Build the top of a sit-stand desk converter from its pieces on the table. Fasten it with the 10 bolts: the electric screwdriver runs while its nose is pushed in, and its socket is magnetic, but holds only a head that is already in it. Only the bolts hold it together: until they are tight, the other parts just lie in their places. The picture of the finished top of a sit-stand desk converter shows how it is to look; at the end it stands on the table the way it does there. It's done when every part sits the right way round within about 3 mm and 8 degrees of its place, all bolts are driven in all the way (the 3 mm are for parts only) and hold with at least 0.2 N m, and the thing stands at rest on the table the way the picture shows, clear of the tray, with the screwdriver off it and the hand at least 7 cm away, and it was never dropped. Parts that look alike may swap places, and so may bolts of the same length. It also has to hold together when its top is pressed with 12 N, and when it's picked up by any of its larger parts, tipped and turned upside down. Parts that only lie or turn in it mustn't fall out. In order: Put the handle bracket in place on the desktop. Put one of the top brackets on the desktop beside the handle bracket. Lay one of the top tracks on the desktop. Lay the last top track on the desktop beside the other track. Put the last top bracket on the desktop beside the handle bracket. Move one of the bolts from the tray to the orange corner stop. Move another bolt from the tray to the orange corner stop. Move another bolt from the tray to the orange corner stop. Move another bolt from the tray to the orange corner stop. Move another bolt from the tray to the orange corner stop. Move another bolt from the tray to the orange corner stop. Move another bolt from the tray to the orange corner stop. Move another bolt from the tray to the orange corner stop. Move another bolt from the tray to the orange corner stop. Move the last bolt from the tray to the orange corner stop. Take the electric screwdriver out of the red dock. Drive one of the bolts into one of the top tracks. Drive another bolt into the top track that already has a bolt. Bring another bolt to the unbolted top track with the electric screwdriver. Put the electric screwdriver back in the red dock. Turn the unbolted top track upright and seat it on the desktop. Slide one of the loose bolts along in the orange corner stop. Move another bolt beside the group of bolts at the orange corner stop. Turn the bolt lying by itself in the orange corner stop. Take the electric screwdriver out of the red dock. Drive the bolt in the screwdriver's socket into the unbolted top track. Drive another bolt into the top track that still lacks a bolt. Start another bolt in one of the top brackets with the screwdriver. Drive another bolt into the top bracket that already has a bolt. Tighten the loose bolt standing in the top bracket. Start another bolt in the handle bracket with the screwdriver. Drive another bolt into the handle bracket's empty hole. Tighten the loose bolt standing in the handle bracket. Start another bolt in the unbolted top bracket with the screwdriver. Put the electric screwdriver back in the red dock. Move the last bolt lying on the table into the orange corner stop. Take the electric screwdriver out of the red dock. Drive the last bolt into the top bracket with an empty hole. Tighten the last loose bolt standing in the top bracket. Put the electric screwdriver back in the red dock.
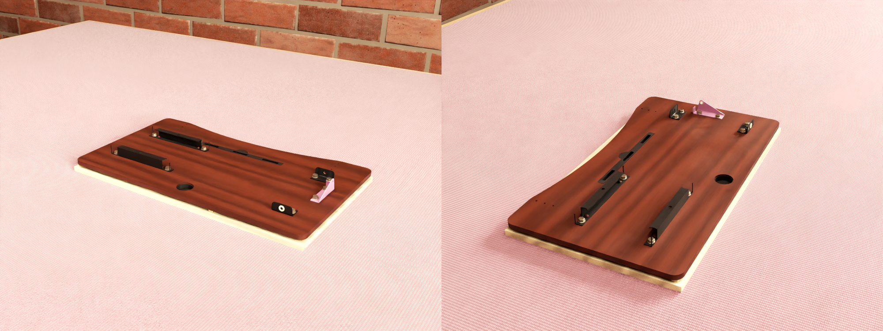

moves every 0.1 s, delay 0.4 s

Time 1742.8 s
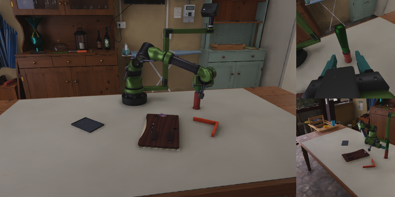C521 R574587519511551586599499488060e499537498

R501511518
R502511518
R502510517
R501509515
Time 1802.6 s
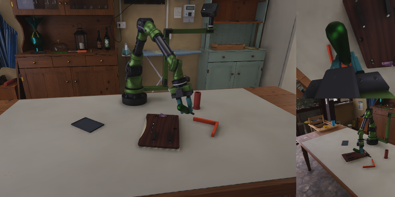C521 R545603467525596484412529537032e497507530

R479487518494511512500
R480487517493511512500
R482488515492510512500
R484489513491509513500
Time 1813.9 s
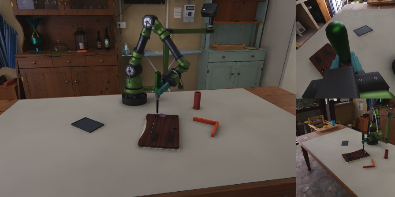C521 R511588495430550448440499580032e504503549

hold
hold
hold
hold
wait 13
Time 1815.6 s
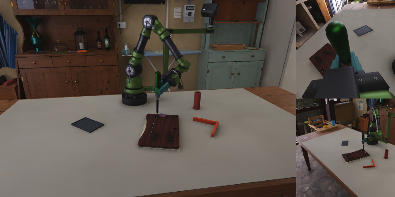C521 R511588495430550448440499580032e504503549

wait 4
R501500500
R501501499
R502503499
R501504499
R501505499
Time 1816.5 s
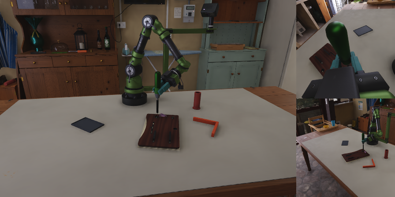C521 R511588495430550448440499580032e504503549

R499504500
R499503501
hold
hold
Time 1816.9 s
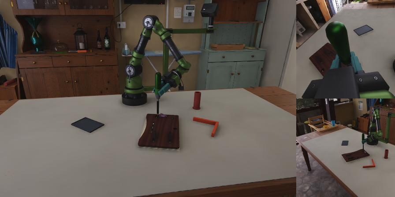C521 R512590495430550448440499580032e505503548

hold
hold
hold
hold
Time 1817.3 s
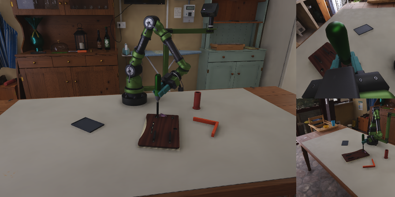C521 R511591495430550448440499580032e506504547

hold
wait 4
R500501500
R500502500
R499502500
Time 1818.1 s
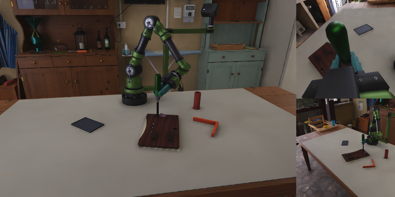C521 R511591495430550448440499580032e506504547

hold
R499500501
hold
R499500500
R498500500
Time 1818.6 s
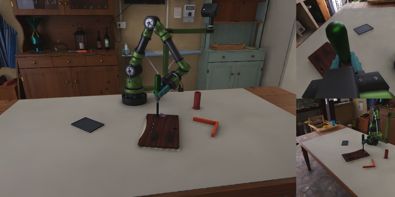C521 R511592495430550448440499580032e506504547

hold
hold
R499500501
hold
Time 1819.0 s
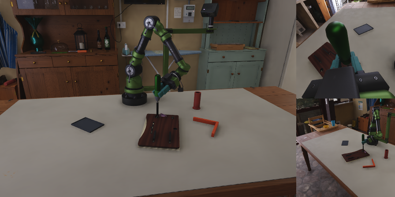C521 R511592495431550448440499580032e506504547

hold
R500500500
hold
hold
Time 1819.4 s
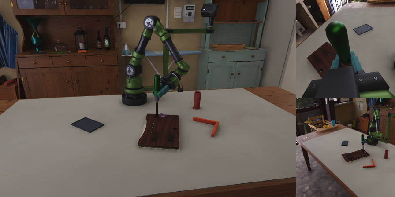C521 R510592495430550448440499580032e506504547

hold
hold
hold
hold
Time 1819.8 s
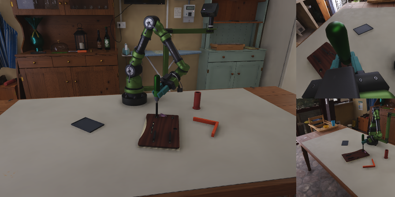C521 R510592495430550448440499580032e506504547

hold
hold
hold
hold
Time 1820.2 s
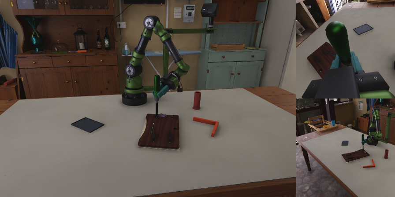C521 R510592495430550448440499580032e506504547

hold
hold
hold
hold
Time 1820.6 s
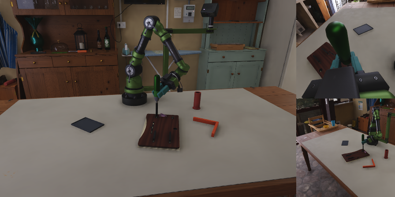C521 R510592495430550448440499580032e506504547

hold
hold
hold
hold
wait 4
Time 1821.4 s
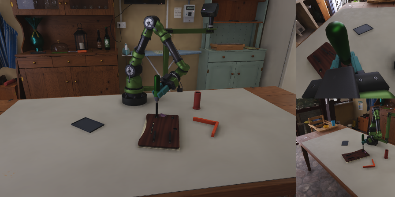C521 R510592495430550448440499580032e506504547

hold
hold
hold
hold
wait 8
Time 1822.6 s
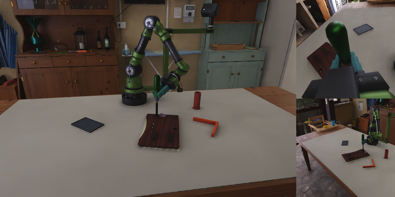C521 R510592495430550448440499580032e506504547

hold
hold
hold
hold
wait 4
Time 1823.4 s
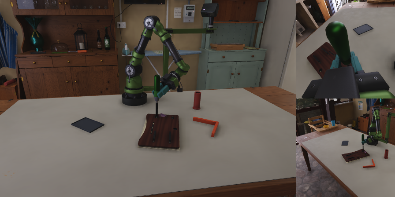C521 R510592495430550448440499580032e506504547

hold
hold
hold
hold
hold
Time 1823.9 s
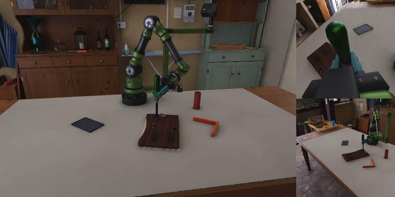C521 R510592495430550448440499580032e506504547

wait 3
R500501500
R500502500
R500503500
R500504500
R500505500
R500505500
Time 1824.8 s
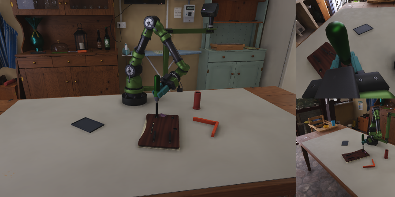C521 R510593495430550448440499580032e506504547

R500505500
hold
hold
hold
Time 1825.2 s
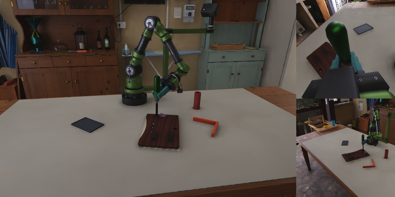C521 R510594495430549448440499580032e507504546

hold
hold
hold
hold
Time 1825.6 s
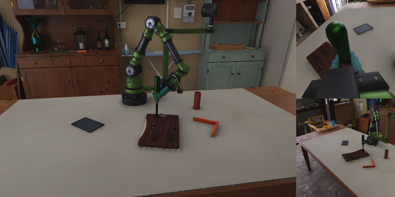C521 R510594495430549448440499580032e508505546

hold
hold
hold
hold
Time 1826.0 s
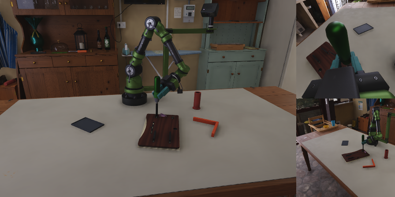C521 R510594495430549448440499580032e508505546

hold
hold
hold
R500504500
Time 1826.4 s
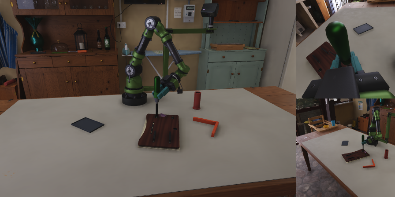C521 R510594495430549448440499580032e508505546

R500506500
hold
R499505500
hold
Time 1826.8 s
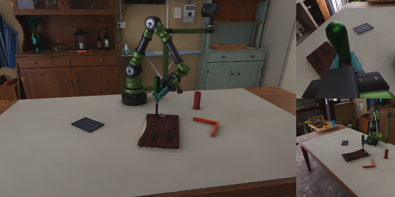C521 R510594495430549448440499580032e508505546

hold
hold
hold
hold
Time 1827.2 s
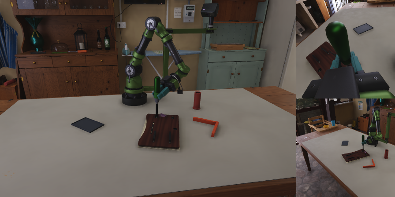C521 R510595496430549448440499580032e508505546

hold
hold
hold
hold
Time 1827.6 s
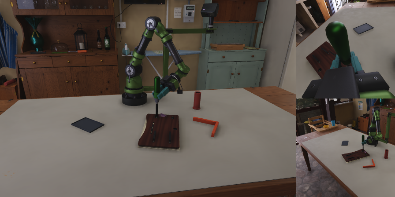C521 R510595496430549448440499580032e508505546

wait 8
R499503499
R500500499501500500500
R501497497502500501500
R504498495505500504500
R506501492507500506500
R509502490509500509500
R510502488511500510500
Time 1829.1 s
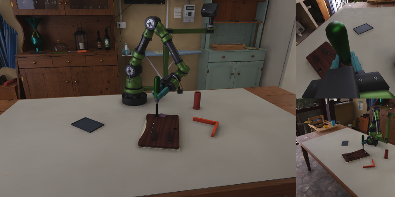C521 R511594495430549448440498580032e508505546

R511504486512500511500
R511504487512499511500
R510505489510499510500
R508504491508499508500
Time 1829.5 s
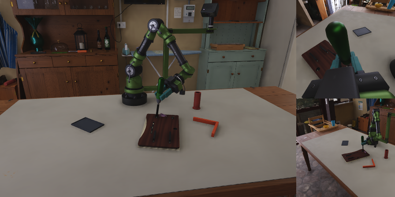C521 R514594491424547455441481579032e512507543

R505502493505499505500
R504498494503500503500
R504494495
R503494497
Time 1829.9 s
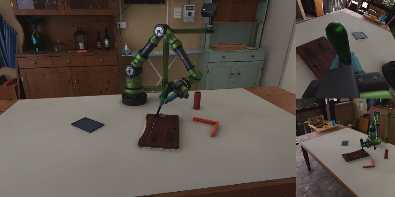C521 R518596486417542463446459574032e520514537

R502496498
hold
R500499500
hold
